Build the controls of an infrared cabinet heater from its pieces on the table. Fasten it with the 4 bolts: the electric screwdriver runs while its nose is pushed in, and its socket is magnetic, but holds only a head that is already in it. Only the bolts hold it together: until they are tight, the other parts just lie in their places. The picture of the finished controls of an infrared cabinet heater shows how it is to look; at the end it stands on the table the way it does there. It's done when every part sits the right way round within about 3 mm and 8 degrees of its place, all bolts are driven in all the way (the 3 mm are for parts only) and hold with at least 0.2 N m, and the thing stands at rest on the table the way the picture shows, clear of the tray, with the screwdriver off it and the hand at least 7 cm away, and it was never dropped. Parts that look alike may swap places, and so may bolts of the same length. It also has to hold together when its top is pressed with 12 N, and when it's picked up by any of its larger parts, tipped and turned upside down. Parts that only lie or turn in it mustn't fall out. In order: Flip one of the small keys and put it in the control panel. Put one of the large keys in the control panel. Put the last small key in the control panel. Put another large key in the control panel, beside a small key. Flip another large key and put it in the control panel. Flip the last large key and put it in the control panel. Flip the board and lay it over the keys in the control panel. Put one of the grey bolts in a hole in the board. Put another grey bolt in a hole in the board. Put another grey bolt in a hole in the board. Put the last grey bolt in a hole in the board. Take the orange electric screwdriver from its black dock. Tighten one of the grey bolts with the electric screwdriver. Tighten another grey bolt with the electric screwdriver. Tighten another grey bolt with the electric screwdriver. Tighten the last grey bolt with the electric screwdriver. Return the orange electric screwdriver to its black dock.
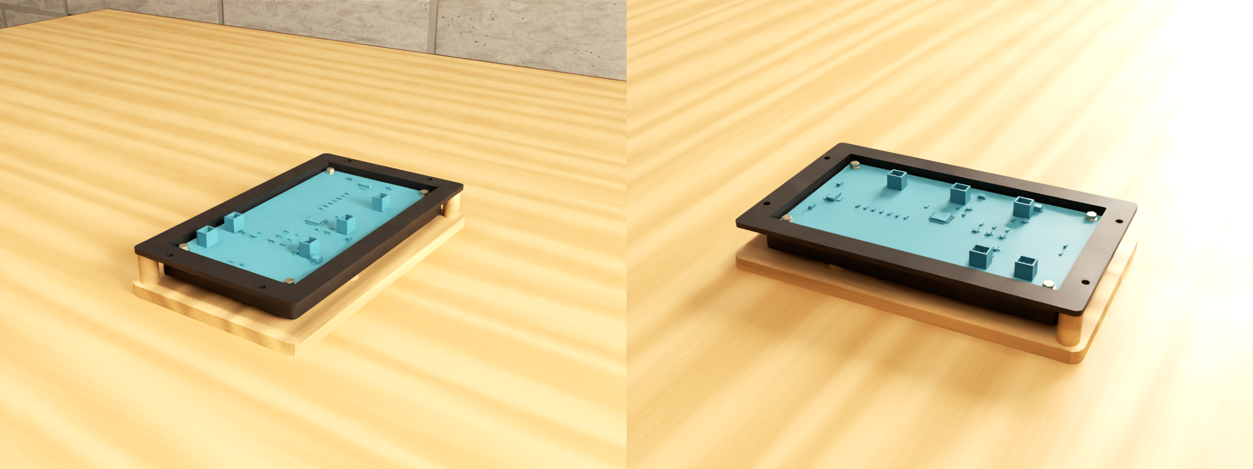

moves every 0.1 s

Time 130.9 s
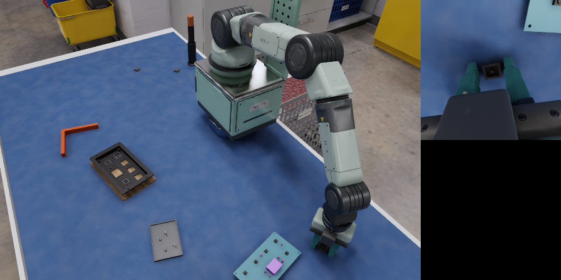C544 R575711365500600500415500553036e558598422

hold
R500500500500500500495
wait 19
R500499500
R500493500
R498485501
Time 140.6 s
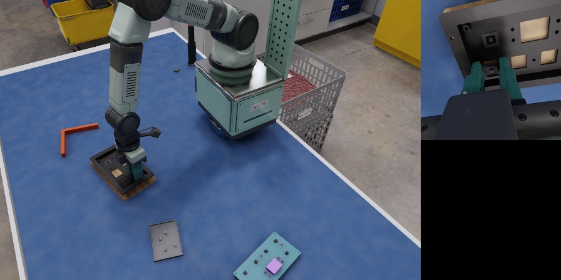C544 R439706426500600500432500574024e461571447

R501504500
R500503500
R501502500
R500502500
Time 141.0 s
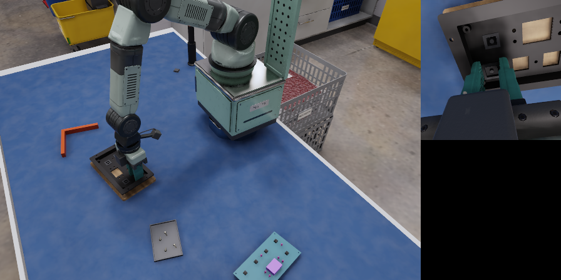C544 R439707426500600500432500574024e461573446

R500502500
R500502500
R500502500
hold
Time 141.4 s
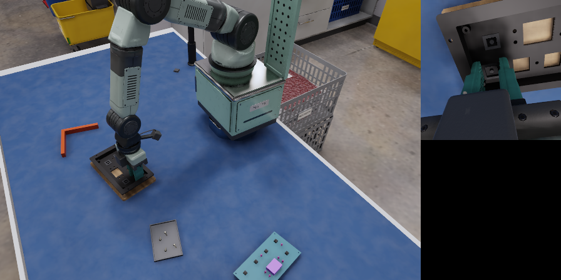C544 R440708426500600500432500574024e461573446

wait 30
R500501500500500500515
R500501500500500500504
R499501501
hold
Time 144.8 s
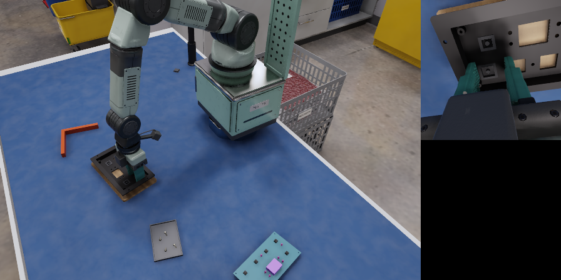C544 R439709426500600500432500574038e460574446

hold
hold
hold
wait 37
R500498500
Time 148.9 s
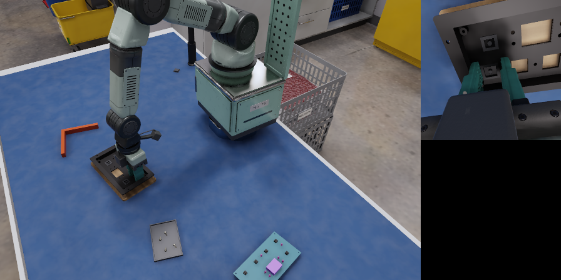C544 R439709426500600500432501574029e460574446

R499490500
R498482502500501500500
R495480509500504500500
R490482518500509501500
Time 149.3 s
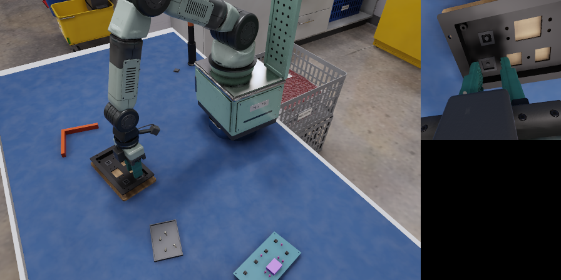C544 R438703427500600499434500575028e461569449

R483487529500515501500
R479490537500519501500
R475492544500522501500
R475493546499523501500
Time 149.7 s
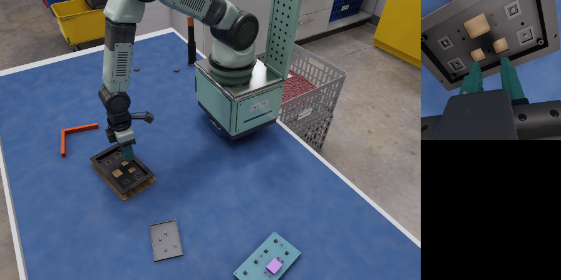C544 R430698442498600500455500590028e458564458

R475493549499524501500
R477493550500524501500
R480494552500524501500
R484495554500524501507
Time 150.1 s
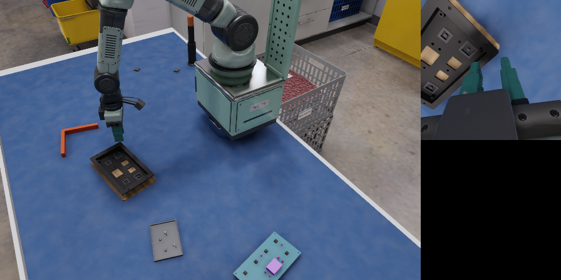C544 R420695463497600500489500599028e452561471

R490495553500524501500
R494495554501524501500
R499496554501524501500
R502498555501523501500
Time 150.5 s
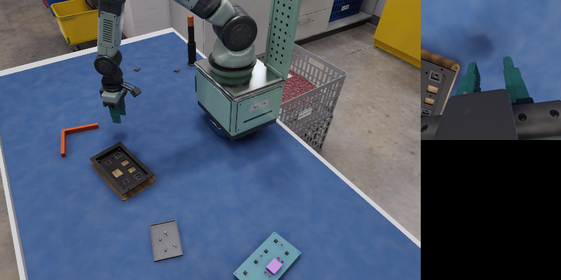C544 R417693485495600501523500597035e450559484

R505500555501523501500
R506501554501522501500
R507501557501522501500
R506500557501522501500
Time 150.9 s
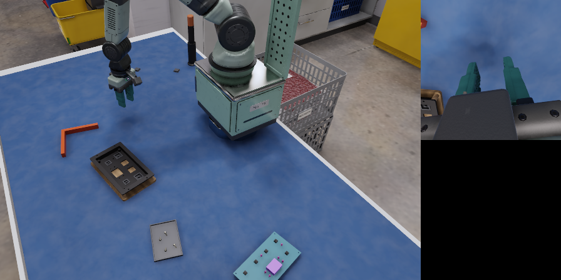C544 R419693508495600504553499585035e448558498

R506500557501522501500
R507499555501522501500
R509500555501522501500
R511501553501522501500
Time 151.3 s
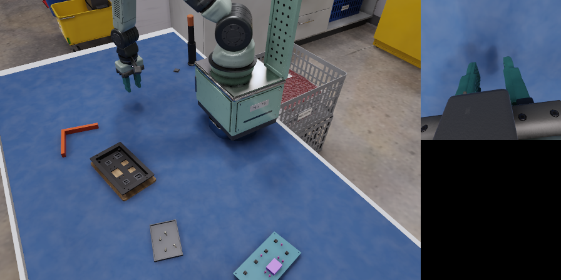C544 R422693531495600507578500563035e448558512

R515502553501523501500
R518503551501522501500
R523505550501522500500
R527506547502522500500
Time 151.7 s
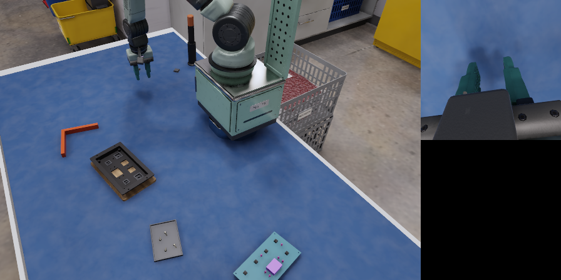C544 R429695553497600509594500535035e450560526

R530508544502522500500
R532509542501521500500
R536509541501521500500
R538509540501521500500
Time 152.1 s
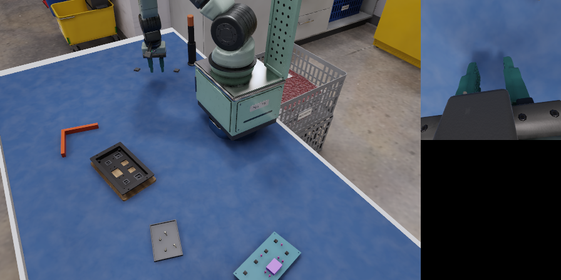C544 R442698571500599512600499504035e454563539

R535509537501519500500
R529508532501516500500
R523508526501513500500
R518509519501510500500
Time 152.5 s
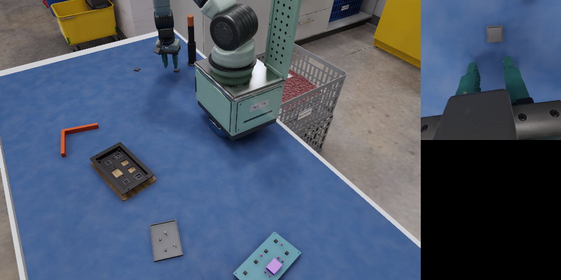C544 R455702585503599512598500480035e459566551

R510511510
R504511503
R500507500
hold
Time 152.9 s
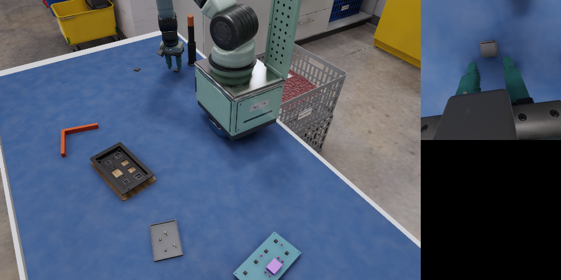C544 R457706587503599513597500476035e460570556

hold
hold
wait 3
R500500500500501500500
hold
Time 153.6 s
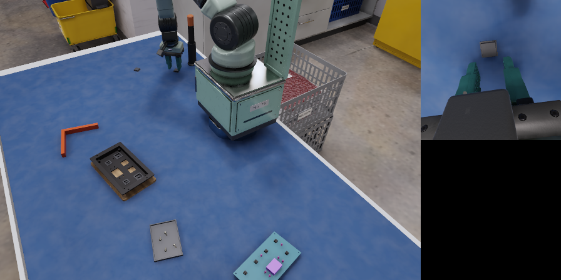C544 R457706587504599513597500475035e460570556

hold
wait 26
R500504500500502500500
R500510501501505500500
R500512501501506500500
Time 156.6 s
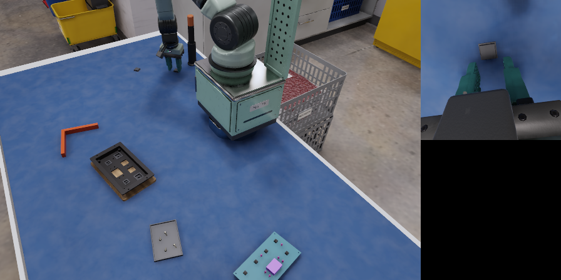C544 R457708587504599513596500472035e459571556

R499510501500504500500
R499509500500502500500
R499508500
R499505500
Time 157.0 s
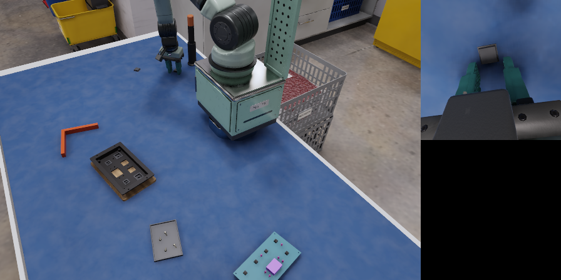C544 R457712588505599513595500468035e457575558

hold
R500500500500500500482
hold
hold
hold
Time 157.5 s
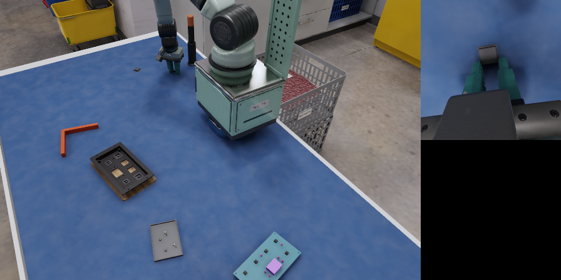C544 R457712588505599513595500468021e457575558

hold
hold
R500500500500500500495
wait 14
R499496499499500501500
R498488497498500501500
R492484492493499502500
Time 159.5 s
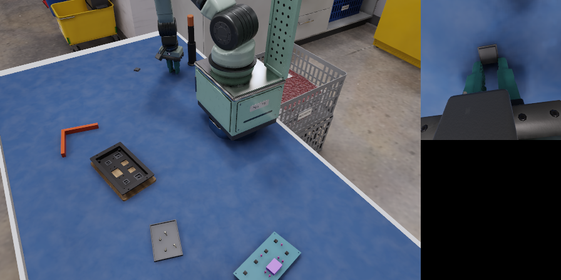C544 R457710587504599512595500468021e458573557

R483486485486498504500e502491495
R475488476479497506500
R468487468474496508500
R466487462471495509500
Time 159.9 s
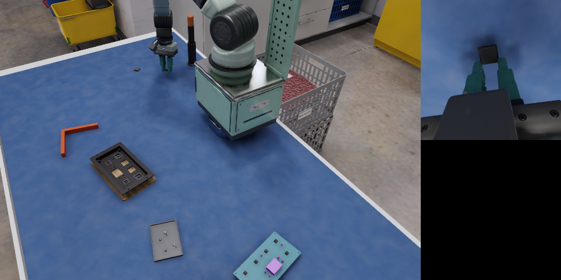C544 R447704578496599485596499472021e460571557

R465489458469495508500
R466491455468495508500
R468493453468495508500
R468495451467495507500
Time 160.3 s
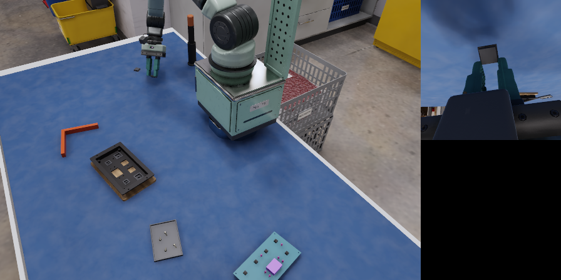C544 R433700559489582444598499480021e461578563

R468497449467495507500
R470500449468495506500
R475503453470496505500
R480505457473497504500
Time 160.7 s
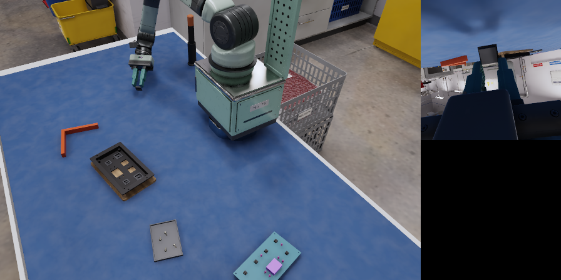C544 R421699539490548413599499488021e457598569

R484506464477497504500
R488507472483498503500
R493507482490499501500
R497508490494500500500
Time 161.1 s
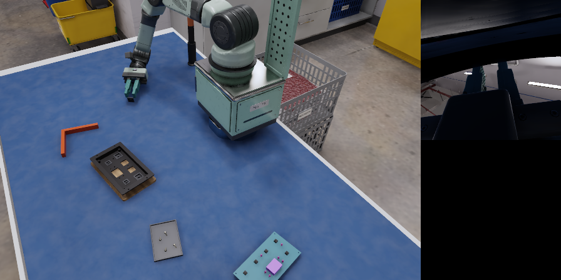C544 R416702527491524403600500491021e455614569

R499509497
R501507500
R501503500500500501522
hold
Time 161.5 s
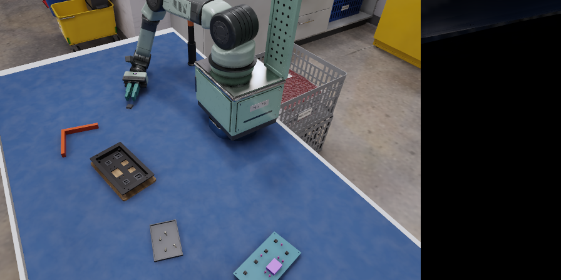C544 R416704526491522403600500491016e454618569

hold
hold
hold
hold
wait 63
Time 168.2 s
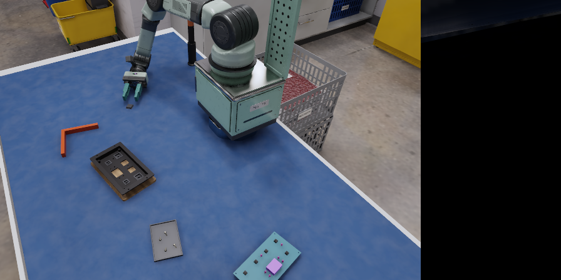C544 R416704526491522403600500491038e455618569

R499498500501500499500
R499492500502499498500
R500488499505499495500
R501490496509499490500
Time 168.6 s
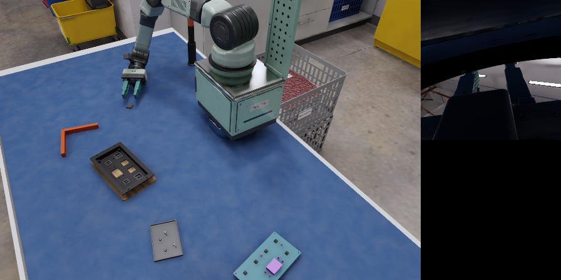C544 R416702526493525404600497492038e454614568

R500493494514498485500
R500493493519497481500
R501494494523497481497
R501495494526496483507
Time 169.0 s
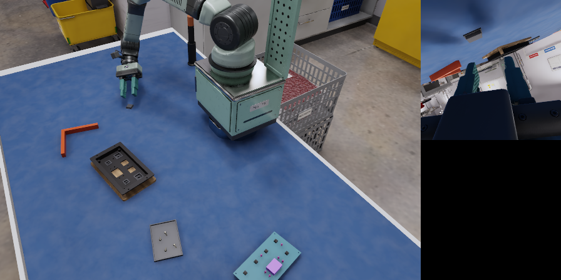C544 R417699523505550413596475491038e446597557

R501497494528495487500
R501499494530494492500
R500500494531493495500
R499501495531492497500
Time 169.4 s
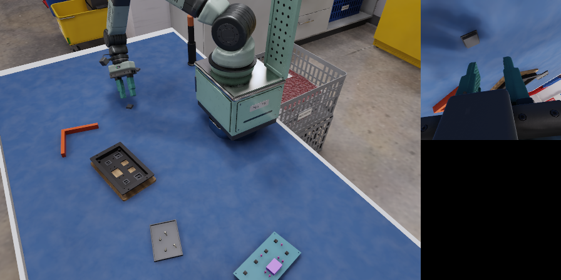C544 R417698520520582447593468485035e440580534

R499502496531493499500
R498503496531495503500
R496505496530496507500
R495507497528497510500
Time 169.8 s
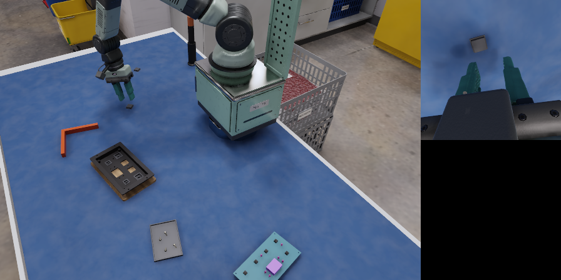C544 R416700519517598488596481480035e438571508

R496508498525498512500
R497507499519498510500
R498508499514498507500
R499510499
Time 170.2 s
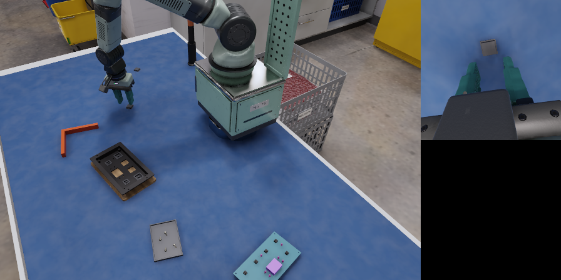C544 R415703518504599513598499480035e440571490

R500510499502500501500
R500506500
hold
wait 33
R500501500
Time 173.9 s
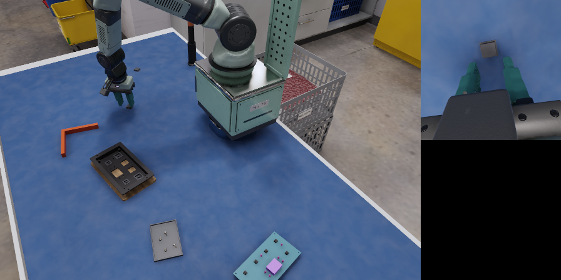C544 R415705518504599513598499480035e438573489

R500506500501500501500
R500511500
R500512500
R499510500
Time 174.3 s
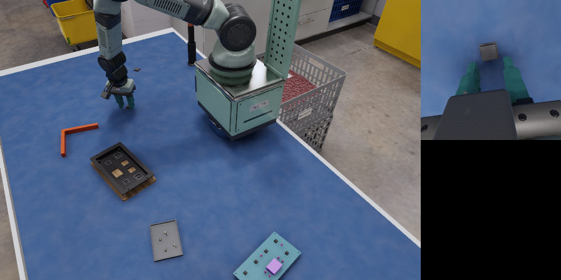C544 R414709518503599514598500480035e437576489

R500508500
R500507500
R500505500
hold
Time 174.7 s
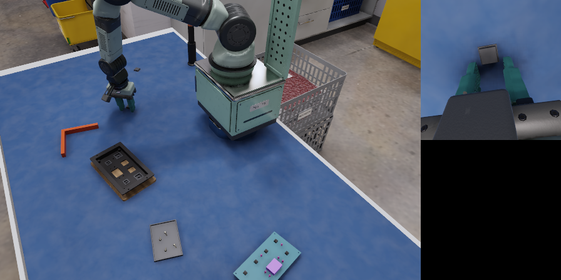C544 R414712518503599514598500480035e436578490

hold
R500500500500500500482
hold
hold
hold
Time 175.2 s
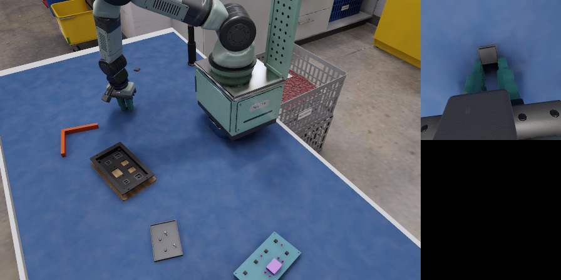C544 R414712518503599514598500480021e436578490

hold
hold
R500500500500500500495
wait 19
R500498500
R500492500499500500500
R500486498496500498500
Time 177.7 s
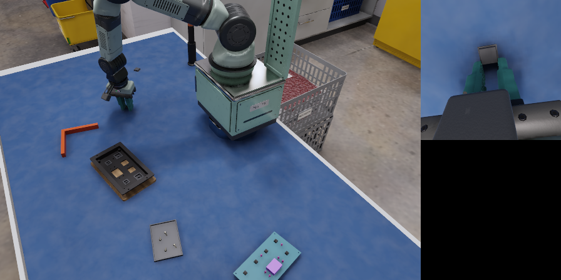C544 R414710518503599513598500480021e436577490

R500486493490499495500
R498489487484497491500
R497489484479496488500
R496487481475496486500
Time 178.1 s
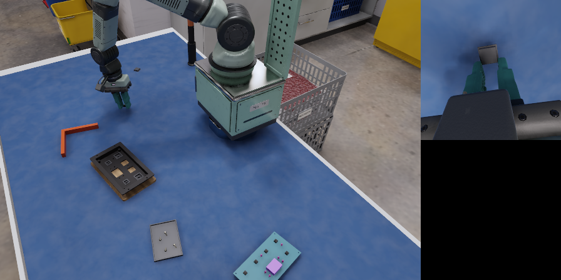C544 R414704513517598489597482486021e437574500

R495488479472496487500
R494490477470497490500
R493491474469498493500
R493492473468498495500
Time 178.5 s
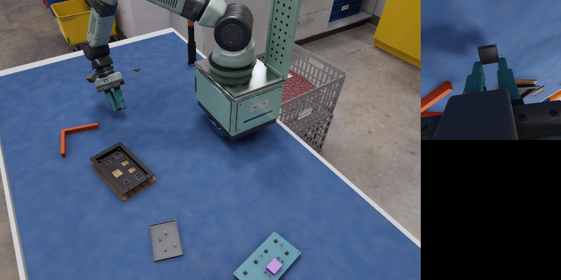C544 R411700503531583453594466502021e435581516

R493493472468498498500
R493494472468499500500e498537540
R492497472469499502500
R492501475470498505500
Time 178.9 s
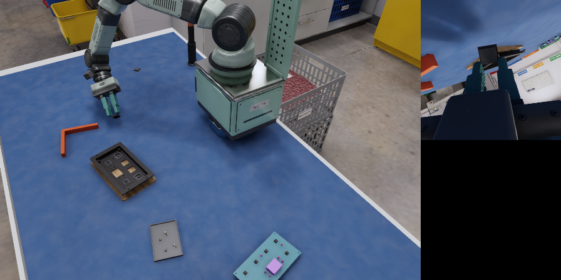C544 R408698491532554422594471519021e433595531

R493504476472497508500
R494506479474496510500
R495506483478496510500
R496506487483497509500
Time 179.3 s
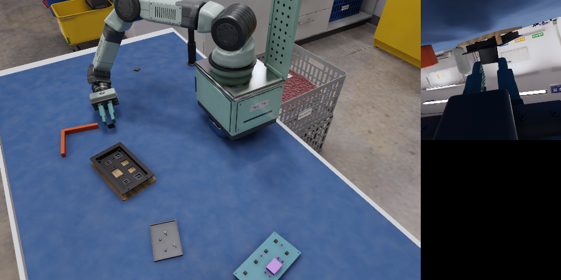C544 R406700483532529410595493531021e433614538

R498506491489499506500
R499507495493499503500
R500509498
R500508499499500501500
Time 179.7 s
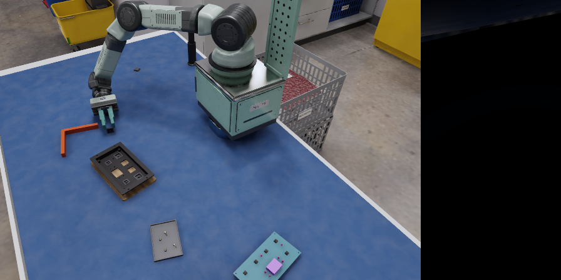C544 R405703481532522408594499533021e433623538

R500505500
R500502500500500500517
hold
hold
